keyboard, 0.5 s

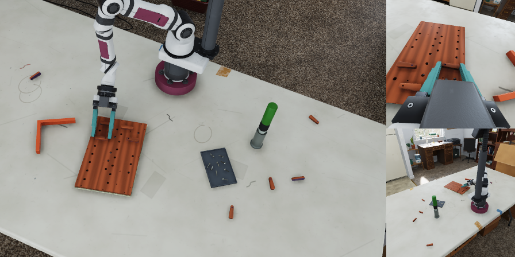R -197 1224 806, -5 58 -81, -100 0 7, 47. Camera 1255, 9 82 57, 99 -11 0

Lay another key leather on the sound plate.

> d1 r11 s1 j1 z7
